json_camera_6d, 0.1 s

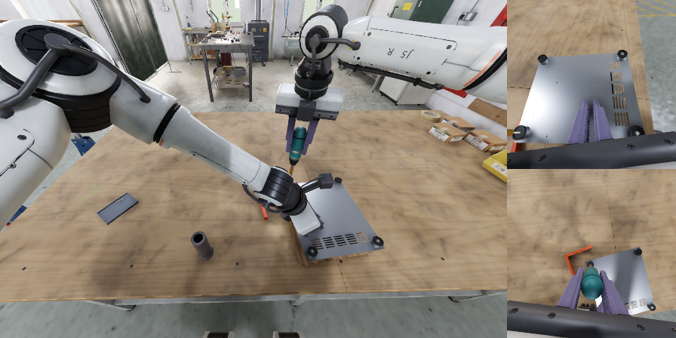R 121 -59 475, 4 61 79, 96 19 -19, 33. L 186 150 496, 57 46 68, 26 68 -68, 9. Base. Head 0 45. Camera 553, 0 -71 -71
{"right": {"position": [0.121, -0.059, 0.475], "rotation": [0.261, -0.773, 0.578, 0.965, 0.186, -0.187], "gripper": 0.033}, "left": {"position": [0.186, 0.150, 0.496], "rotation": [0.776, -0.570, -0.271, 0.265, 0.683, -0.680], "gripper": 0.009}, "base": [0.000, 0.000, 0.000], "head": [0.000, 0.787]}

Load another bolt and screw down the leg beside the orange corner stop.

{"right": {"position": [0.121, -0.058, 0.475], "rotation": [0.261, -0.773, 0.578, 0.965, 0.186, -0.186], "gripper": 0.000}, "left": {"position": [0.186, 0.154, 0.499], "rotation": [0.779, -0.568, -0.266, 0.266, 0.683, -0.681], "gripper": 0.010}, "base": [0.000, 0.000, 0.000], "head": [0.000, 0.786]}
